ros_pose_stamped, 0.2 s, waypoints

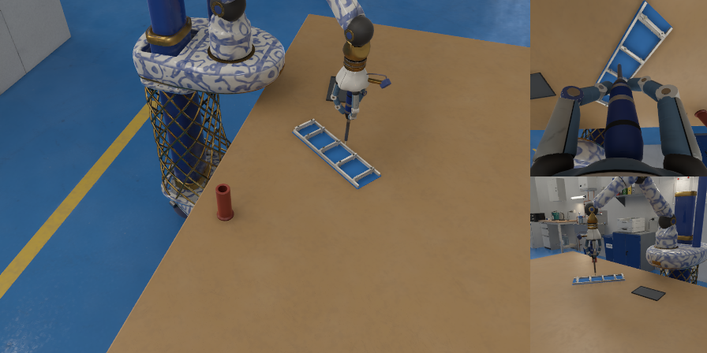R 506 -201 168, 0 1 -100, -55 -84 -1, 20, tips 0 -17 145, 21 10 146, -10 9 145. Base. Camera 667 -1369 1056, -24 67 -71, 94 33 -1
pose: {position: {x: 0.5058, y: -0.2006, z: 0.1681}, orientation: {x: -0.958, y: 0.286, z: 0.000, w: 0.004}}
gripper: {position: 0.0200}
thumb: {thumb_x: 0.0000, thumb_y: -0.0170, thumb_z: 0.1454}
index: {index_x: 0.0209, index_y: 0.0103, index_z: 0.1457}
middle: {middle_x: -0.0101, middle_y: 0.0093, middle_z: 0.1451}
base: {forward: 0.0000, left: 0.0000, turn_left: 0.000}

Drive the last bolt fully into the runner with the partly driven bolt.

pose: {position: {x: 0.5302, y: -0.2484, z: 0.1693}, orientation: {x: -0.983, y: 0.186, z: -0.006, w: 0.002}}
gripper: {position: 0.0178}
thumb: {thumb_x: 0.0020, thumb_y: 0.0120, thumb_z: 0.1274}
index: {index_x: -0.0153, index_y: -0.0115, index_z: 0.1168}
middle: {middle_x: 0.0173, middle_y: -0.0094, middle_z: 0.1216}
base: {forward: 0.0000, left: -0.0001, turn_left: 0.000}
